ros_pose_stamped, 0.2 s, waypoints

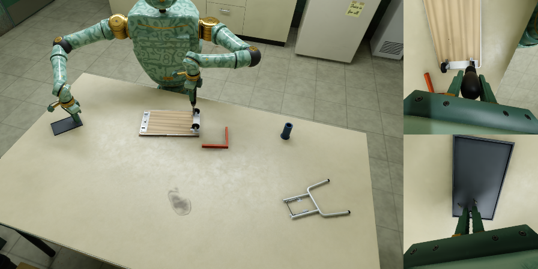R 480 -463 775, 0 0 -100, -60 -80 0, 8. L 425 167 921, -1 -1 -100, -96 26 1, 34. Base. Camera 1477 246 1854, -65 -2 -76, -4 100 1
right_pose: {position: {x: 0.4797, y: -0.4629, z: 0.7755}, orientation: {x: 0.949, y: -0.315, z: -0.002, w: 0.000}}
right_gripper: {position: 0.0081}
left_pose: {position: {x: 0.4251, y: 0.1665, z: 0.9205}, orientation: {x: 0.607, y: -0.795, z: -0.001, w: 0.006}}
left_gripper: {position: 0.0340}
base: {forward: 0.0000, left: 0.0000, turn_left: 0.000}

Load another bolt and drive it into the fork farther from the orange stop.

right_pose: {position: {x: 0.4795, y: -0.4630, z: 0.7756}, orientation: {x: 0.949, y: -0.315, z: -0.002, w: 0.000}}
right_gripper: {position: 0.0080}
left_pose: {position: {x: 0.4263, y: 0.1665, z: 0.9192}, orientation: {x: 0.607, y: -0.795, z: -0.001, w: 0.005}}
left_gripper: {position: 0.0242}
